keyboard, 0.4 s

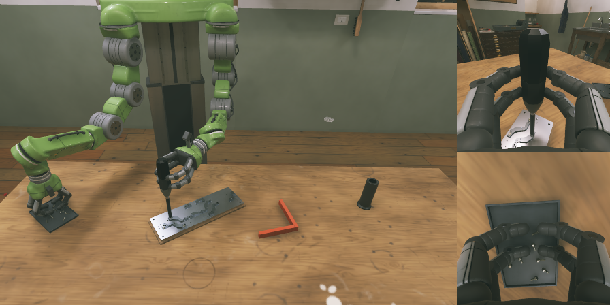R -601 713 722, -10 99 9, 63 0 78, 9, tips 19 -13 131, 18 12 131, -18 13 131, -18 -13 131. L -183 531 667, -52 12 -85, -85 1 52, 27, tips 19 21 146, 18 -22 146, -18 -22 145, -18 21 146. Base. Camera 717, 1 55 84, 100 -1 0

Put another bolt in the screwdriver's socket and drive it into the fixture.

R> x9 thumb 0 5 0 index 0 -6 0 middle 0 -6 0 ring 0 6 0 L> f5 x14
